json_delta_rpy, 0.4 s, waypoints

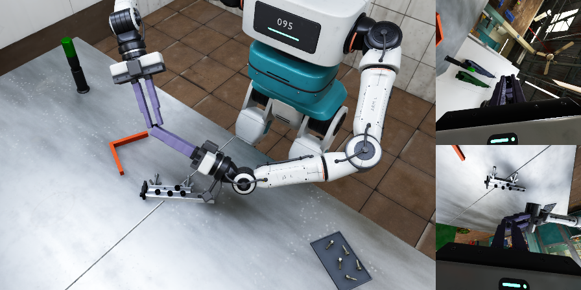R 558 -126 1021, 36 62 -70, -69 68 24, 16. L 570 -108 1007, 24 -91 33, 63 40 66, 16. Base. Camera 1000 405 1723, -52 -38 -76, -60 80 1

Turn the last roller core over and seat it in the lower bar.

{"right": {"position": {"x": -0.1, "y": 0.4, "z": 0.0}, "rotation": {"roll": -0.3, "pitch": 0.4, "yaw": 0.0}, "grip": 0.08}, "left": {"rotation": {"roll": 0.1, "pitch": -0.2, "yaw": 0.1}, "grip": 0.24}}
